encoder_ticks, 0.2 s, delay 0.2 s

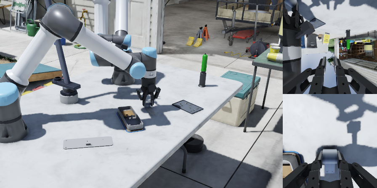R joints 49 38 86 124 90 -93, 410 185 38, 1 0 -100, 62 79 1, 34. L joints 54 -20 151 134 160 87, 286 269 232, 77 54 -34, -58 82 0, 20. Camera 1243 -1134 758, -51 76 -40, 83 56 2
2604,2479,3032,3464,3072,988,34,2659,1819,3764,3572,3869,3033,20

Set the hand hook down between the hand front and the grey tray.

2604,2481,3032,3466,3072,989,50,2659,1818,3764,3571,3869,3033,20
